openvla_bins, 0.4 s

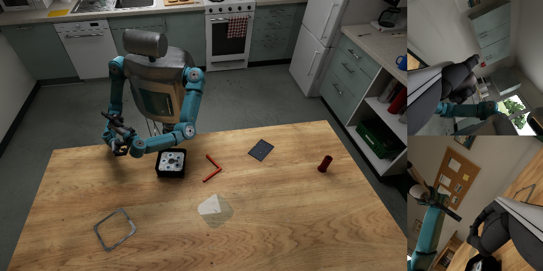R -390 69 1248, 96 -5 -29, -16 72 -68, 0, tips 19 41 106, 19 53 107, 6 45 63. L -402 -121 1118, -2 -92 39, 99 -6 -10, 0, tips 65 -96 79, 21 -31 70, 5 -32 60. Base. Camera 1902, -3 -67 -75

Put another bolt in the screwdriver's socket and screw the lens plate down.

128 128 128 128 128 128 0 127 128 128 128 128 128 128 128 128 128 135 134 127 128 130 0 128 128 128 128 128 128 128 128 128 128 128 128
